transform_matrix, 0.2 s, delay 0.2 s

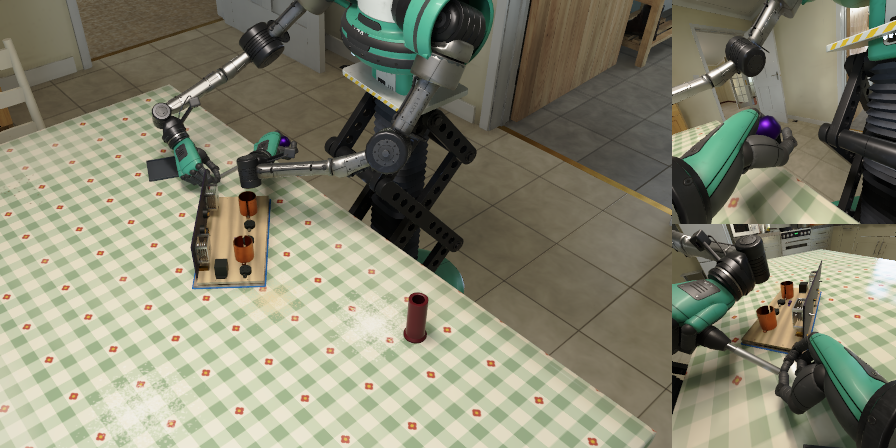R 435 -162 24, -58 34 -74, 50 86 0, 0, tips 18 39 107, 19 51 108, 7 45 63, -10 43 56, -22 42 51. L 257 -93 75, -68 -18 -71, 32 80 -50, 0, tips 35 -64 103, 20 -37 69, 5 -36 69, -9 -31 64, -21 -30 62. Base. Camera 989 1219 1069, -43 -64 -63, -83 56 -1
right matrix: -0.643 0.504 -0.577 0.435 0.375 0.864 0.337 -0.162 0.668 0.000 -0.744 0.024; gripper: 0.000; thumb: 0.018 0.039 0.107; index: 0.019 0.051 0.108; middle: 0.007 0.045 0.063; ring: -0.010 0.043 0.056; little: -0.022 0.042 0.051
left matrix: -0.658 0.315 -0.684 0.257 0.568 0.804 -0.176 -0.093 0.494 -0.505 -0.708 0.075; gripper: 0.000; thumb: 0.035 -0.064 0.103; index: 0.020 -0.037 0.069; middle: 0.005 -0.036 0.069; ring: -0.009 -0.031 0.064; little: -0.021 -0.030 0.062
base: 0.000 0.000 0.000

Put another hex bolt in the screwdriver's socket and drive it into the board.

right matrix: -0.643 0.503 -0.577 0.434 0.374 0.864 0.337 -0.161 0.668 0.001 -0.744 0.025; thumb: 0.018 0.038 0.107; index: 0.020 0.052 0.108; ring: -0.011 0.043 0.056
left matrix: -0.659 0.315 -0.684 0.256 0.567 0.805 -0.175 -0.091 0.495 -0.503 -0.709 0.078; thumb: 0.034 -0.065 0.102; index: 0.022 -0.045 0.056; middle: 0.005 -0.043 0.058; ring: -0.011 -0.041 0.055; little: -0.021 -0.039 0.048
